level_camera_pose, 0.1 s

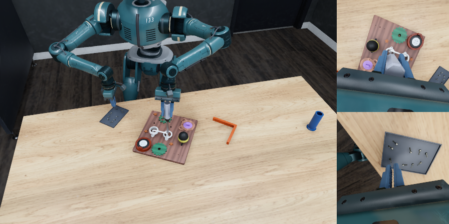R -311 990 1036, 4 100 -1, -6 -1 -100, 6. L -12 857 827, -5 94 -33, -99 0 16, 28. Base. Camera 1044, 0 72 70, 100 1 0
R422748509504600499494499400006 L497714457495594467401500516028 B500500500

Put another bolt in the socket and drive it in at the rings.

R422748510500600500494500400008 L497715457495594466401500515000
